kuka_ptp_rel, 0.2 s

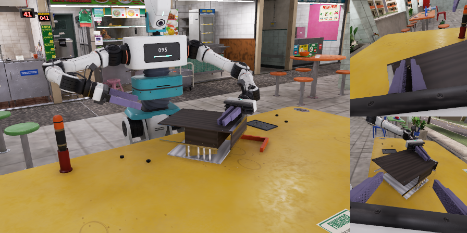R joints 59 75 -63 87 -29 67 -85, 488 -264 238, 20 91 -36, 98 -21 0, 128. L joints 64 31 -76 62 -29 36 -89, 664 26 155, 39 -89 -25, -92 -40 -3, 12. Torso joints 332. Base. Camera 1543 -577 500, -87 40 -29, 42 91 -4

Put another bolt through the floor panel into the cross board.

L: PTP_REL {A1 1.25, A2 0.79, A3 -0.58, A4 1.44, A5 -0.37, A6 -0.49, A7 1.73}
L: GRIP(21.1)
